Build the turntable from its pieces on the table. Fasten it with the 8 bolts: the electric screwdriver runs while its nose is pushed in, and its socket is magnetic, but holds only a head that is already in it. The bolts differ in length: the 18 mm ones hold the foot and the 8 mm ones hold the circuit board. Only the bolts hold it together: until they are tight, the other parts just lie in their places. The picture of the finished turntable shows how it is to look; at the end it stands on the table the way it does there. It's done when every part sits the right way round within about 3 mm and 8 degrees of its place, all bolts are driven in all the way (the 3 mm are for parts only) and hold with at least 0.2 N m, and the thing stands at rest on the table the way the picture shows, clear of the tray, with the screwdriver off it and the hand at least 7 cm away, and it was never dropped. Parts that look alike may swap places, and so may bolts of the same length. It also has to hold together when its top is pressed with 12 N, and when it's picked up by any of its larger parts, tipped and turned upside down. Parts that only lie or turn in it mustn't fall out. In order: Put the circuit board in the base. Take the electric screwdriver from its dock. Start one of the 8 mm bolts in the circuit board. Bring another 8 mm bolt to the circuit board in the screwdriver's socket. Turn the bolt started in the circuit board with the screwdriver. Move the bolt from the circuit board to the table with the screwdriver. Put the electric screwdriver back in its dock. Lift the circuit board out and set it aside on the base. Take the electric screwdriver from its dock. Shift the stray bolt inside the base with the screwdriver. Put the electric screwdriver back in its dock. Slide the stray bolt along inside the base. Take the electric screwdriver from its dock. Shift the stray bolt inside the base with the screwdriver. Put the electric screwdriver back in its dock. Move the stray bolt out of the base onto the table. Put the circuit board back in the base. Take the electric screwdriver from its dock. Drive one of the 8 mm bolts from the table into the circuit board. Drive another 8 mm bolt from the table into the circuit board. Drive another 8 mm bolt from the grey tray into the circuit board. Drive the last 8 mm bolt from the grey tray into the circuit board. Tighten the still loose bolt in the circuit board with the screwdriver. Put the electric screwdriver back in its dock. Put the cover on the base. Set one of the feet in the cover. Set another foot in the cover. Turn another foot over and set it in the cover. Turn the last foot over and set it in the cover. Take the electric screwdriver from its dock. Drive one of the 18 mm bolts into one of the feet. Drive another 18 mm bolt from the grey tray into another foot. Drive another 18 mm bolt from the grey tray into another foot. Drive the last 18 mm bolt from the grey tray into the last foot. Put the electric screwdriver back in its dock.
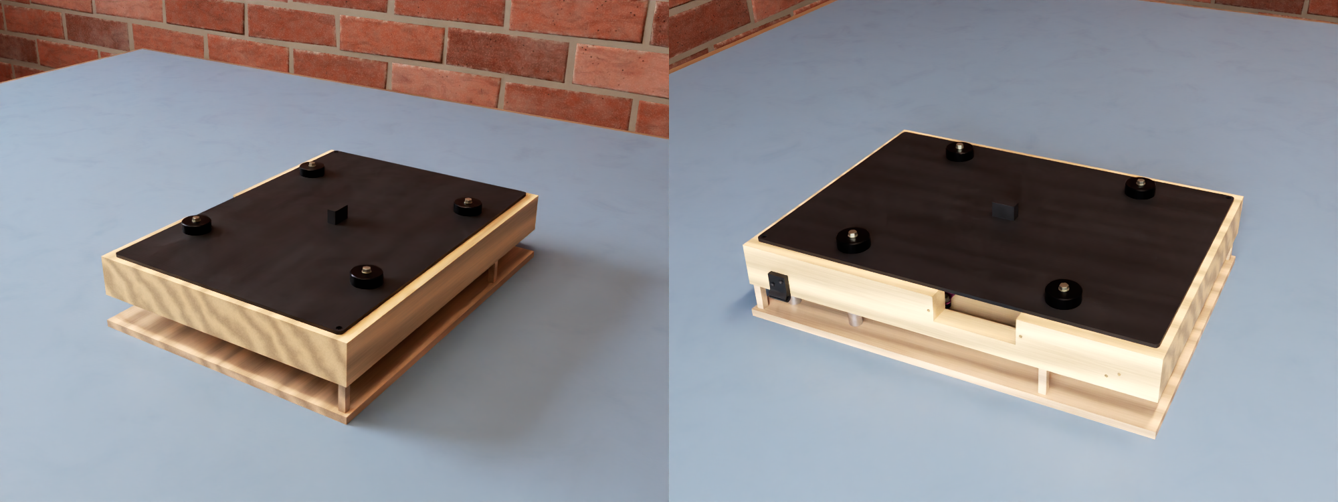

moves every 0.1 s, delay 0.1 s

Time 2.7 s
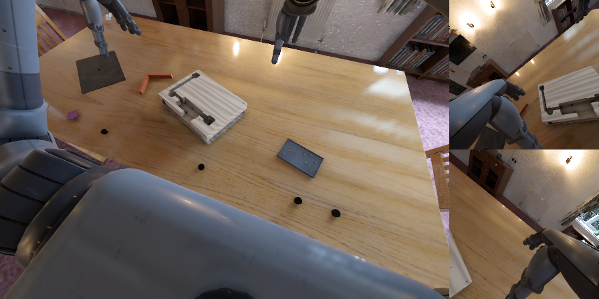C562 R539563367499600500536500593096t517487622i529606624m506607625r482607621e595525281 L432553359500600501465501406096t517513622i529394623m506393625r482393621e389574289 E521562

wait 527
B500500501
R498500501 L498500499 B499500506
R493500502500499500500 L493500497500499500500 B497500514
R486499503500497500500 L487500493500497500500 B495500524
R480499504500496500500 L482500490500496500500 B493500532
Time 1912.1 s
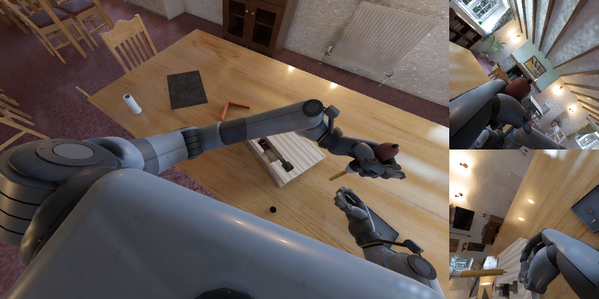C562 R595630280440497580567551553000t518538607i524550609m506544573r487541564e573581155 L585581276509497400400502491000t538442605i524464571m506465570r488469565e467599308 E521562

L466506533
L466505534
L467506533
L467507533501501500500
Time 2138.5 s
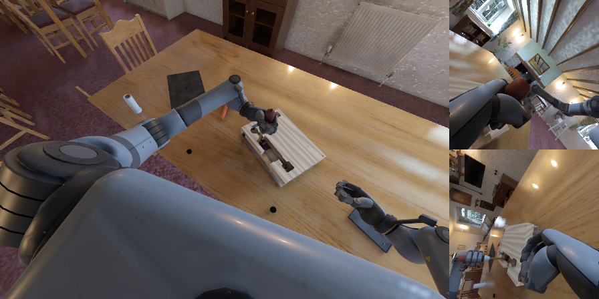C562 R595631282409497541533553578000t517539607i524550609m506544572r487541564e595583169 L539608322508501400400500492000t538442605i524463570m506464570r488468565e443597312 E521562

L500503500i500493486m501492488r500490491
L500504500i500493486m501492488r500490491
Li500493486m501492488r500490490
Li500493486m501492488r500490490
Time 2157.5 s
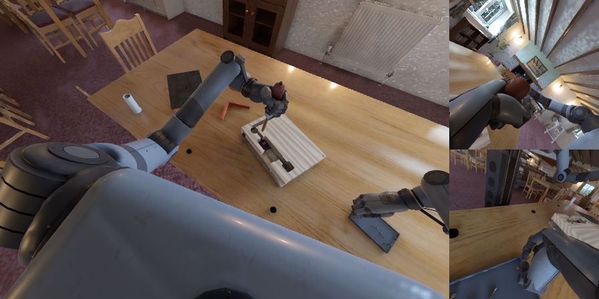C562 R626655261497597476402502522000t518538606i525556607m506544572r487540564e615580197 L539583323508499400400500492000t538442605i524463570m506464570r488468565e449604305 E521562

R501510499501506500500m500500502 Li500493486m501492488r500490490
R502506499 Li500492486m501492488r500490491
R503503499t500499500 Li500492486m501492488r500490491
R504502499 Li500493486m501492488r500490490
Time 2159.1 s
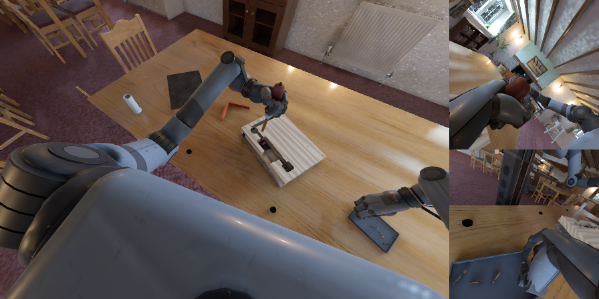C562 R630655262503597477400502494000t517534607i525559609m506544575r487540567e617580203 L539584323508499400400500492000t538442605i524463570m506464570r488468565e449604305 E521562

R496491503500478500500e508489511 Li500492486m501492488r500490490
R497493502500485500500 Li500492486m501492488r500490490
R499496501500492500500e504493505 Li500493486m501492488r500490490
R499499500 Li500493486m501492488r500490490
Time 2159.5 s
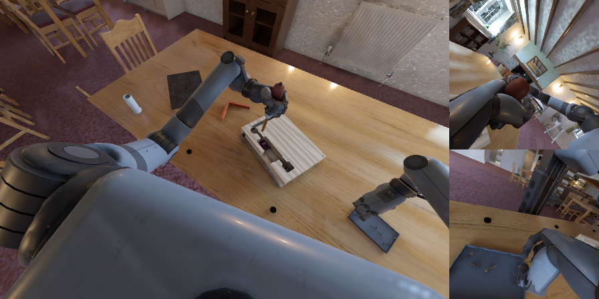C562 R629652263510597479406502465000t517534607i525559609m506544575r487540567e620576207 L539584323508499400400500492000t538442605i524463570m506464570r488468565e449604305 E521562

Li500493486m501492488r500490491
Li500492486m501492488r500490491
Li500492486m501492488r500490491
Li500493486m501492488r500490490
Li500493486m501492488r500490490
Li500493486m501492488r500490490
Li500493486m501492488r500490490
Li500493486m501492488r500490490
Li500492486m501492488r500490490
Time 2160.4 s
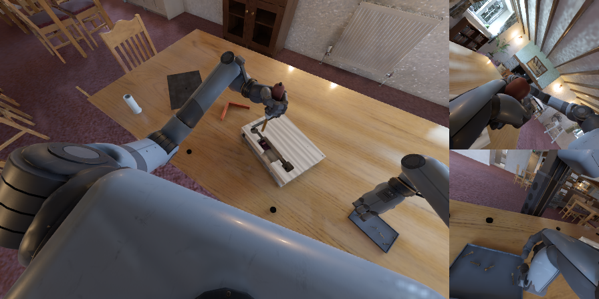C562 R629652263510597479407502464000t517534607i525559609m506544575r487540567e620576207 L539584323508499400400500492000t538442605i524463570m506464570r488468564e449604305 E521562

Li500492486m501492488r500490490
Li500493486m501492488r500490490
Li500493486m501492488r500490490
Li500493486m501492488r500490490
Li500492486m501492488r500490491
Li500492486m501492488r500490491
Li500493486m501492488r500490490
Li500493486m501492488r500490490
Li500493486m501492488r500490490
Li500493486m501492488r500490490
Li500492486m501492488r500490490
Li500492486m501492488r500490490
Li500493486m501492488r500490490
Li500493486m502492488r500490491
Li500493486m502492488r500490491
Li500492486m502492488r500490491
Li500493486m502492488r500490490
Li500493486m502492488r500490490
Li500493486m502492488r500490490
Li500493486m502492488r500490490
Li500492486m502492488r500490490
Li500492486m502492488r500490490
Li500493486m502492487r500490490
Li500493486m502492487r500490490
Li500493486m502492488r500490490
Li500492486m502492488r500490491
Li500492486m502492488r500490491
Li500492486m502492488r500490491
Li500493486m502492488r500490490
Li500493486m502492488r500490490
Li500493486m502492488r500490490
Li500492486m502492488r500490491
Li500492486m502492488r500490491
Li500492486m502492488r500490491
Li500493486m502492488r500490490
Li500493486m502492488r500490490
Li500493486m502492488r500490490
Li500492486m502492488r500490491
Li500492486m502492488r500490491
Li500492486m502492488r500490491
Li500493486m502492488r500490490
Li500493486m502492488r500490490
Li500493486m502492488r500490490
Li500492486m502492488r500490491
Li500492486m501492488r500490491
Li500492486m501492488r500490491
Li500493486m501492488r500490490
Li500493486m501492488r500490490
Li500493486m501492488r500490490
Li500492486m501492488r500490491
Li500492486m501492488r500490491
Li500492486m501492488r500490491
Li500493486m501492488r500490490
Li500493486m501492488r500490490
Li500492486m501492488r500490490
Li500492486m501492488r500490491
Li500492486m501492488r500490491
Li500493486m501492488r500490491
Li500493486m501492488r500490490
Li500492486m501492488r500490490
Li500492486m501492489r500490490
Li500492486m501492489r500490491
Li500493486m501492489r500490491
Li500493486m501492488r500490491
Li500493486m501492488r500490490
Li500492486m501492488r500490490
Li500492486m501492488r500490490
Li500493486m501492488r500490490
Li500493486m501492488r500490490
Li500493486m501492488r500490490
Li500492486m501492488r500490491
Li500492486m501492488r500490491
Li500493486m501492488r500490491
Li500493486m502492488r500490490
Li500493486m502492488r500490490
Li500492486m502492488r500490490
Li500492486m502492488r500490490
Li500493486m502492488r500490490
Li500493486m502492488r500490490
Li500493486m502492488r500490490
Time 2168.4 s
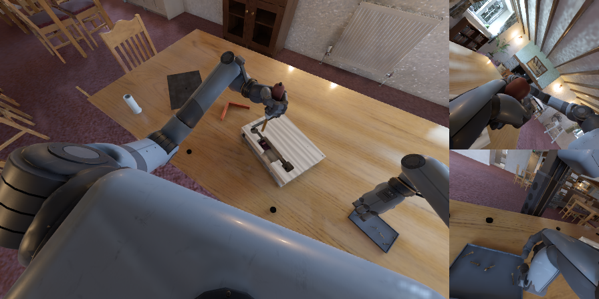C562 R629652263510597479407502464000t517534607i525559609m506544575r487540567e620576207 L539584323508499400400500492000t538442605i524463570m506464570r488468565e449604305 E521562

Li500492486m502492488r500490490
Li500492486m502492488r500490491
Li500493486m502492488r500490491
Li500493486m502492488r500490490
Li500493486m502492488r500490490
Li500492486m502492488r500490490
Li500492486m502492488r500490490
Li500493486m502492488r500490490
Li500493486m502492488r500490490
Li500493486m502492488r500490491
Li500492486m502492488r500490491
Li500492486m502492488r500490491
Li500493486m502492488r500490490
Li500493486m502492488r500490490
Li500493486m502492488r500490490
Li500492486m502492488r500490490
Li500492486m502492488r500490490
Li500493486m502492488r500490490
Li500493486m502492488r500490490
Li500493486m502492488r500490490
Li500492486m502492488r500490491
Li500492486m502492488r500490491
Li500492486m502492488r500490491
Li500493486m502492488r500490490
Li500493486m502492488r500490490
Li500493486m502492488r500490490
Li500492486m502492488r500490490
Li500492486m502492488r500490490
Li500493486m502492488r500490490
Li500493486m502492488r500490490
Li500492486m502492488r500490490
Li500492486m502492488r500490491
Li500492486m502492488r500490491
Li500493486m502492488r500490490
Li500493486m502492488r500490490
Li500493486m502492487r500490490
Li500492486m502492487r500490490
Li500492486m502492488r500490490
Li500492486m502492488r500490491
Li500492486m502492488r500490491
Li500493486m502492488r500490491
Li500493486m502492488r500490490
Li500492486m502492488r500490490
Li500492486m502492488r500490490
Li500492486m502492488r500490491
Li500492486m502492488r500490491
Li500493486m502492488r500490491
Li500493486m502492488r500490490
Li500492486m502492488r500490490
Li500492486m502492488r500490490
Li500492486m502492488r500490491
Li500492486m502492488r500490491
Li500493486m502492488r500490491
Li500493486m502492488r500490490
Li500492486m502492488r500490490
Li500492486m502492488r500490490
Li500492486m502492488r500490491
Li500492486m502492488r500490491
Li500493486m502492488r500490491
Li500493486m502492488r500490491
Li500492486m502492488r500490490
Li500492486m502492488r500490490
Li500492486m502492488r500490490
Li500492486m502492488r500490491
Li500492486m502492488r500490491
Li500493486m502492488r500490491
Li500493486m502492488r500490490
Li500492486m502492488r500490490
Li500492486m502492488r500490490
Li500492486m502492488r500490491
Li500492486m502492488r500490491
Li500492486m502492488r500490491
Li500493486m502492488r500490491
Li500493486m502492488r500490490
Li500492486m502492489r500490490
Li500492486m502492489r500490490
Li500492486m502492489r500490491
Li500493486m502492488r500490491
Li500493486m502492488r500490491
Li500493486m502492488r500490490
Li500492486m502492488r500490490
Li500492486m502492488r500490490
Li500492486m502492488r500490490
Li500493486m502492488r500490490
Li500493486m502492488r500490490
Li500492486m502492488r500490491
Li500492486m502492488r500490491
Li500492486m502492488r500490491
Li500493486m502492488r500490490
Li500493486m502492488r500490490
Li500493486m502492488r500490490
Li500492486m502492488r500490490
Li500492486m502492488r500490490
Li500492486m502492488r500490490
Li500493486m502492488r500490491
Li500493486m502492488r500490491
Li500492486m502492488r500490491
Li500492486m502492488r500490490
Li500493486m502492488r500490490
Li500493486m502492488r500490490
Li500492486m502492488r500490490
Li500492486m502492488r500490490
Li500492486m502492488r500490490
Li500493486m502492488r500490490
Li500493486m502492488r500490491
Li500492486m502492488r500490491
Li500492486m502492488r500490491
Li500492486m502492488r500490490
Li500493486m502492488r500490490
Li500493486m502492488r500490490
Li500492486m502492488r500490490
Li500492486m502492488r500490490
Li500492486m502492488r500490490
Li500493486m502492488r500490491
Li500493486m502492488r500490491
Li500492486m502492488r500490490
Li500492486m502492488r500490490
Li500492486m502492488r500490490
Li500493486m502492488r500490490
Li500493486m502492488r500490490
Li500492486m502492488r500490491
Li500492486m502492488r500490491
Li500492486m502492488r500490491
Li500493486m502492488r500490490
Li500493486m502492488r500490490
R500500500500502500500 Li500492486m502492488r500490490
R500501500500506500500 Li500492486m502492488r500490490
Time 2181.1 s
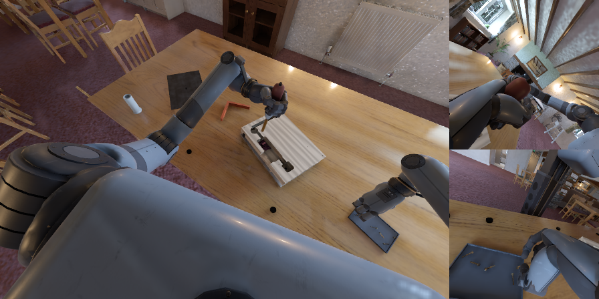C562 R629652263510597479407502465000t517534607i525559609m506544575r487540567e620576207 L539584323508499400400500492000t538442605i524463570m506464570r488468565e449604305 E521562

R500502500500513500500 Li500492486m502492488r500490490
R500502500500520500500 Li500493486m502492488r500490490
R500503499500525500500 Li500493486m502492488r500490491
R501504499500528500500 Li500492486m502492488r500490491
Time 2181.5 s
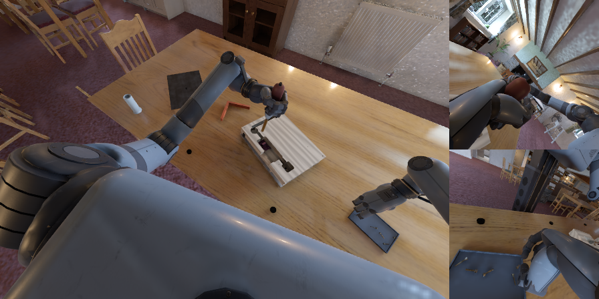C562 R628653263505597477401502488000t517534607i525559609m506544575r487540567e619576204 L539584323508499400400500492000t538442605i524463570m506464570r488468564e449604305 E521562

R501505499500529500500 Li500492486m502492488r500490491
R501505499500529500500 Li500492486m502492488r500490490
R501505499500530500500 Li500493486m502492488r500490490
R501505499500531500500 Li500493486m502492488r500490490
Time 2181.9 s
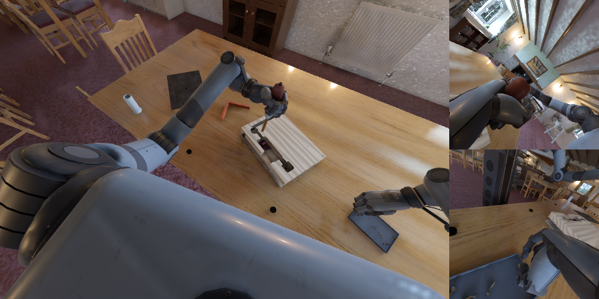C562 R628655263494597476405502532000t517534607i525559609m506544575r487540567e617576196 L539584323508499400400500492000t538442605i524463570m506464570r488468565e449604305 E521562

R501505499500530500500 Li500492486m502492488r500490490
R501505499501529500500e493494477 Li500492486m502492488r500490490
R501505499501528500500 Li500492486m502492488r500490490
R501504498500527500500 Li500493486m502492488r500490490
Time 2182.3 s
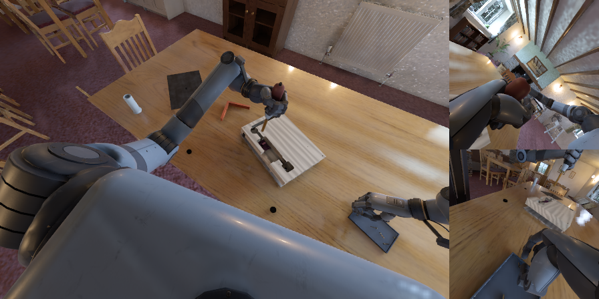C562 R629657263484597481430503571000t517534607i525559609m506544575r487540567e614574186 L539584323508499400400500492000t538442605i524463570m506464570r488468564e449604305 E521562

R501505498500522500500 Li500493486m502492488r500490491
R500506499501515499500 Li500492486m502492488r500490491
R500506499501509499500 Li500492486m502492488r500490491
R500505498 Li500492486m502492487r500490490
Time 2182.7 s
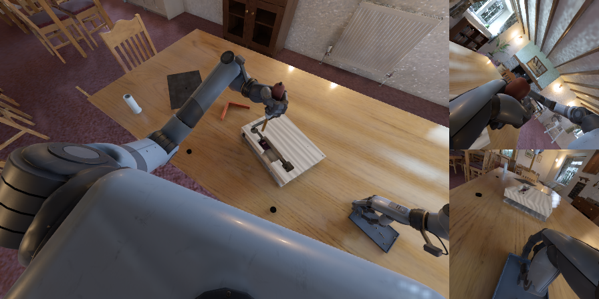C562 R629659263480597487454503589000t517534607i525559609m506544575r487540567e610574181 L539583323508499400400500492000t538442605i524463570m506464570r488468565e449604305 E521562

R501503497 Li500493486m502492487r500490490
R502502496 Li500493486m502492488r500490490
R503501495 Li500492486m502492488r500490491
R504501495 Li500492486m502492488r500490491
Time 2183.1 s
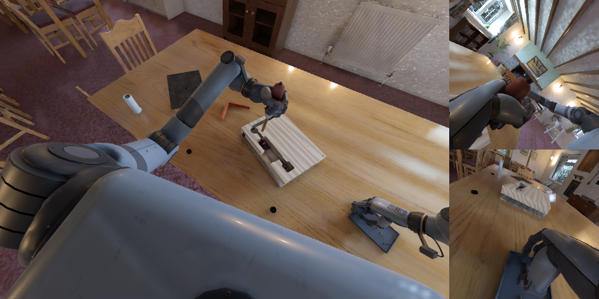C562 R629661261480597487455502589000t517534607i525559609m506544575r487540567e610574180 L539584323508499400400500492000t538442605i524463570m506464570r488468564e449604305 E521562

R504501495 Li500492486m502492488r500490491
R503501495 Li500492486m502492488r500490490
R503500496 Li500492486m502492488r500490490
R502497497 Li500492486m502492488r500490490
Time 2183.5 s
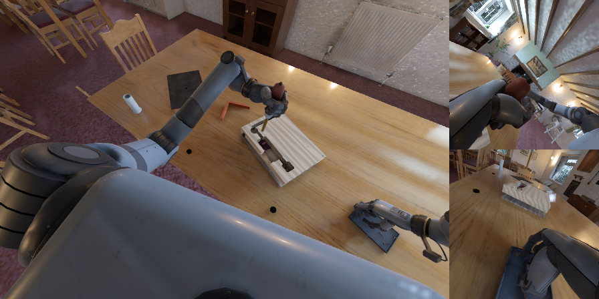C562 R631661259480597487455502589000t517534607i525559609m506544575r487540567e610574180 L539584323508499400400500492000t538442605i524463570m506464570r488468565e449604305 E521562

R501493498 Li500492486m502492488r500490491
R500489499 Li500492486m502492488r500490491
R500485498 Li500492486m502492488r500490491
R500481498 Li500492486m502492488r500490490
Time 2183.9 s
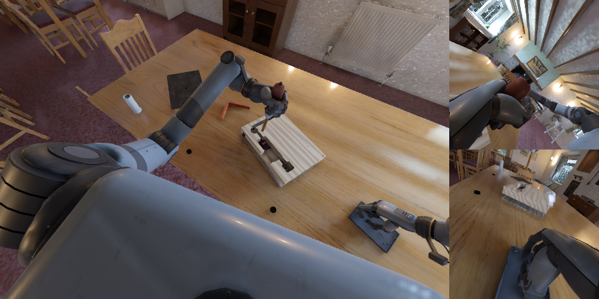C562 R632658258480597487455502589000t517534607i525559609m506544575r487540567e610571178 L539584323508499400400500492000t538442605i524463570m506464570r488468565e449604305 E521562

R500483499 Li500492486m502492488r500490490
R500489500 Li500492486m502492488r500490490
R501494499 Li500492486m502492488r500490491
Li500492486m502492488r500490491
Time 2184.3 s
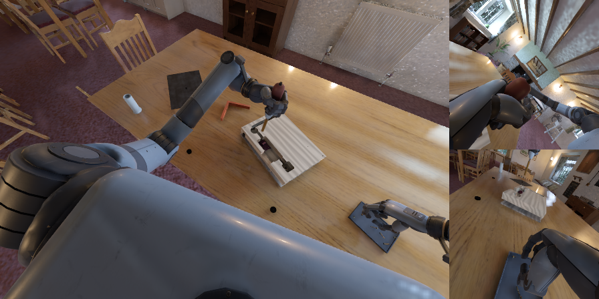C562 R632651258480597487455503589000t517534607i525559609m506544575r487540567e610568177 L539584323508499400400500492000t538442605i524463570m506464570r488468564e449604305 E521562

Li500492486m502492488r500490491
Li500492486m502492488r500490490
Li500492486m502492488r500490490
Li500492486m502492488r500490490
Li500492486m502492488r500490491
Li500492486m502492488r500490491
Li500492486m502492488r500490491
Li500492486m502492488r500490491
Li500492486m502492488r500490490
Li500492486m502492488r500490490
Li500492486m502492488r500490490
Li500492486m502492488r500490491
Li500492486m502492488r500490491
Li500492486m502492488r500490491
Li500492486m502492488r500490490
Li500492486m502492488r500490490
Li500492486m502492488r500490490
Li500492486m502492488r500490491
Li500492486m502492488r500490491
Li500492486m502492488r500490491
Li500492486m502492488r500490491
Li500492486m502492488r500490490
Li500492486m502492488r500490490
Li500492486m502492488r500490490
Li500492486m502492489r500490491
Li500492486m502492489r500490491
Li500492486m502492489r500490491
Li500492486m502492488r500490490
Li500492486m502492488r500490490
Li500492486m502492488r500490490
Li500492486m502492488r500490491
Li500492486m502492488r500490491
Li500492486m502492488r500490490
Li500492486m502492488r500490490
Li500492486m502492488r500490490
Li500492486m502492488r500490490
Li500492486m502492488r500490490
Li500492486m502492488r500490491
Li500492486m502492488r500490491
Li500492486m502492488r500490491
Li500492486m502492488r500490490
Li500492486m502492488r500490490
Li500492486m502492488r500490490
Li500492486m502492488r500490490
Li500492486m502492488r500490490
Li500492486m502492488r500490490
Li500492486m502492488r500490491
Li500492486m502492488r500490491
Li500492486m502492488r500490491
Li500492486m502492488r500490490
Li500492486m502492488r500490490
Li500492486m502492488r500490490
Li500492486m502492488r500490490
Li500492486m502492488r500490490
Li500492486m502492488r500490490
Li500492486m502492488r500490491
Li500492486m502492488r500490491
Li500492486m502492488r500490491
Li500492486m502492488r500490490
Li500492486m502492488r500490490
Li500492486m502492488r500490490
Li500492486m502492488r500490490
Li500492486m502492488r500490490
Li500492486m502492488r500490490
Li500492486m502492488r500490491
Li500492486m502492488r500490491
Li500492486m502492488r500490490
Li500492486m502492488r500490490
Li500492486m502492488r500490490
Li500492486m502492488r500490490
R498500501t500498500i500502500 Li500492486m502492488r500490490
R495500502500498500500e503497502 Li500492486m502492488r500490491
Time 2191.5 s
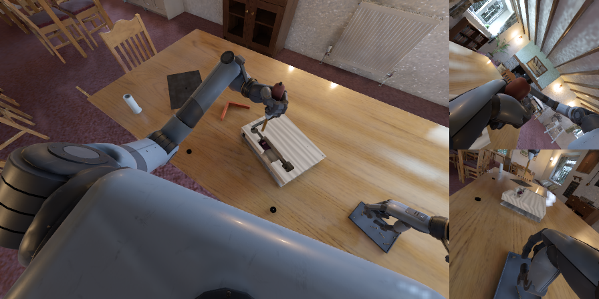C562 R632651258480597487455503589000t517534607i525559609m506544575r487540567e610568177 L539584323508499400400500492000t538442605i524463570m506464570r488468564e449604305 E521562

R491500504500497500500 Li500492486m502492488r500490491
R488500507500496500500 Li500492486m502492488r500490491
R487500507500495500500 Li500492486m502492488r500490490
R488500506500496500500 Li500492486m502492488r500490490
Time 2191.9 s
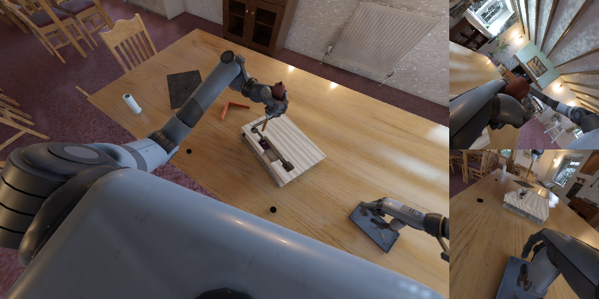C562 R628651260481597486451503587003t517533607i525561609m506544575r487540567e611568178 L539583323508499400400500492000t538442605i524463570m506464570r488468565e449604305 E521562

R491500504500497500500 Li500492486m502492488r500490490
Li500492486m502492488r500490490
Li500492486m502492488r500490490
Li500492486m502492488r500490490
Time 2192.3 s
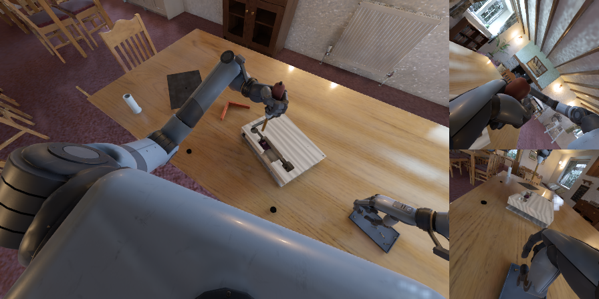C562 R625651262481597485447503585003t517533607i525561609m506544575r487540567e611568178 L539583323508499400400500492000t538442605i524463570m506464570r488468564e449604305 E521562

R499500500 Li500492486m502492488r500490491
Li500492486m502492488r500490491
Li500492486m502492488r500490491
Li500492486m502492487r500490490
Li500492486m502492487r500490490
Li500492486m502492487r500490490
Li500492486m502492488r500490491
Li500492486m502492488r500490491
Li500492486m502492488r500490491
Li500492486m502492488r500490490
Li500492486m502492488r500490490
Li500492486m502492488r500490490
Li500492486m502492488r500490491
Li500492486m502492488r500490491
Li500492486m502492488r500490491
Li500492486m502492488r500490490
Li500492486m502492488r500490490
Li500492486m502492488r500490490
Li500492486m502492488r500490491
Li500492486m502492488r500490491
Li500492486m502492488r500490491
Li500492486m502492488r500490491
Li500492486m502492488r500490491
Li500492486m502492488r500490490
Li500492486m502492488r500490490
Li500492486m502492488r500490490
Li500492486m502492488r500490491
Li500492486m502492488r500490491
Li500492486m502492488r500490491
Li500492486m502492488r500490491
Li500492486m502492488r500490490
Li500492486m502492488r500490490
Li500492486m502492488r500490490
Li500492486m502492488r500490491
Li500492486m502492488r500490491
Li500492486m502492488r500490491
Li500492486m502492488r500490491
Li500492486m502492488r500490491
Li500492486m502492489r500490490
R500500499500499500500t500501500 Li500492486m502492489r500490490
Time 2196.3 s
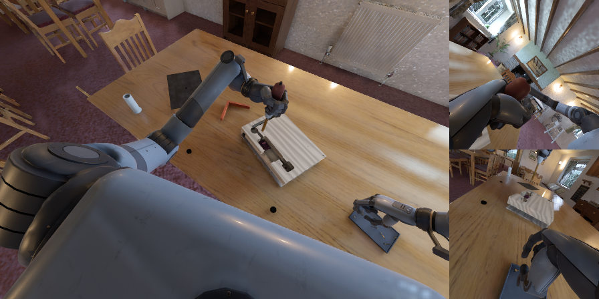C562 R625651262481597485448503585003t517533607i525561609m506544575r487540567e611568178 L539583323508499400400500492000t538442605i524463570m506464570r488468565e449604305 E521562

R500503499500495500500t501504499i500497499m500500499r500500499 Li500492486m502492489r500490490
R499507499500490500500t501506498i500495498m500500497r500500497 Li500492486m502492488r500490491
R498511499500484500500t501507497i500494497 Li500492486m502492488r500490491
R498514498500480500500t499498501i500501501m500500501r500500501 Li500492486m502492488r500490491
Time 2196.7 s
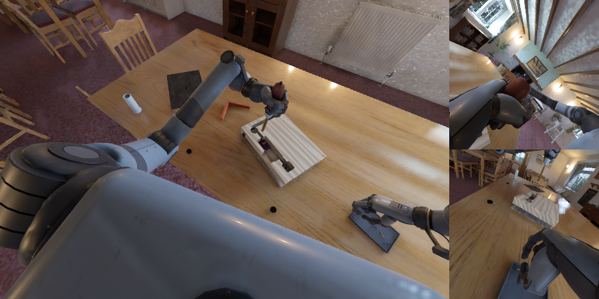C562 R624654261483597483435502576000t518538606i525556607m506544572r487540565e613571182 L539583323508499400400500492000t538442605i524463570m506464570r488468565e449604305 E521562

R498514498500483500500t499496502 Li500492486m502492488r500490490
R498511498500488500500 Li500492486m502492488r500490490
R499508498500494500500m500500501 Li500492486m502492488r500490490
R501505499 Li500492486m502492488r500490490
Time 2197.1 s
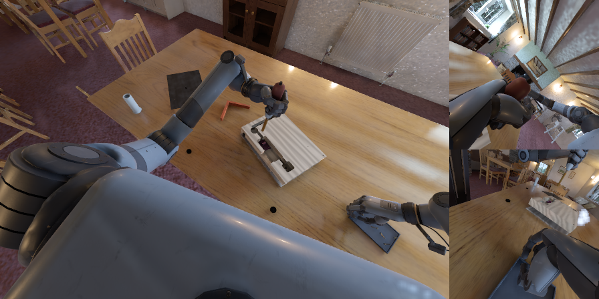C562 R624659260487597480422502562001t517534607i525559609m506544575r487540567e614575187 L539583323508499400400500492000t538442605i524463570m506464570r488468565e449604305 E521562

R504502500 Li500492486m502492488r500490490
R505501500 Li500492486m502492488r500490491
R506501499 Li500492486m502492488r500490491
R507501498 Li500492486m502492488r500490491
